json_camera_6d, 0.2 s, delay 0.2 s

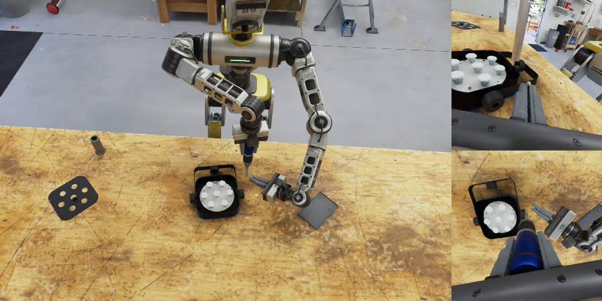R 80 -2 1172, 0 59 81, 99 -14 10, 34. L 112 116 1352, -80 -30 52, 57 -67 48, 2. Base. Camera 1245, 0 -59 -81
{"right": {"position": [0.080, -0.002, 1.172], "rotation": [-0.170, -0.795, 0.582, 0.985, -0.138, 0.099], "gripper": 0.034}, "left": {"position": [0.112, 0.116, 1.352], "rotation": [-0.201, -0.680, -0.705, 0.566, -0.669, 0.483], "gripper": 0.002}, "base": [0.000, 0.000, 0.000]}

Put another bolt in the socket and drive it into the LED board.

{"right": {"position": [0.102, -0.013, 1.196], "rotation": [-0.170, -0.796, 0.581, 0.985, -0.139, 0.098], "gripper": 0.024}, "left": {"position": [0.112, 0.116, 1.352], "rotation": [-0.204, -0.681, -0.703, 0.566, -0.668, 0.483], "gripper": 0.000}, "base": [0.000, 0.000, 0.000]}
